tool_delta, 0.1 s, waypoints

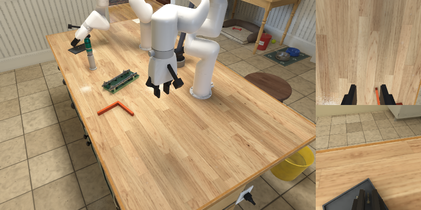R -617 718 1529, -70 67 -23, -32 0 95, 10. L 16 502 669, -1 100 0, -83 0 -56, 34. Camera 771, 0 66 76, 100 0 0

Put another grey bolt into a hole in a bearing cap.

R495500511499500501501 L500500500
